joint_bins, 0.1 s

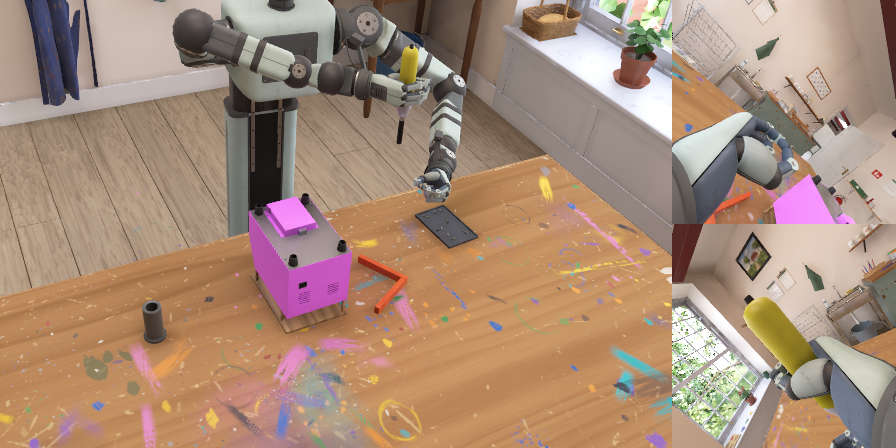R joints 125 17 60 98 -10 24 33, 551 152 480, 2 100 3, 100 -2 1, 0, tips 12 40 101, 18 38 103, 3 36 102, -9 38 100. L joints 36 54 122 97 -16 -11 -22, 587 154 234, 24 -95 21, -97 -25 0, 0, tips 15 -34 90, 16 -45 91, 6 -37 53, -9 -36 47. Torso joints 710. Base. Camera 1753 -579 1218, -71 32 -63, 37 93 7

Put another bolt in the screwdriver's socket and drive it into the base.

128 127 128 127 128 128 128 1 124 131 125 129 134 134 128 128 128 128 128 128 128 128 128 128 128 128 128 0 128 128 128 128 128 128 128 128 128 128 128 128 128 128 128 128
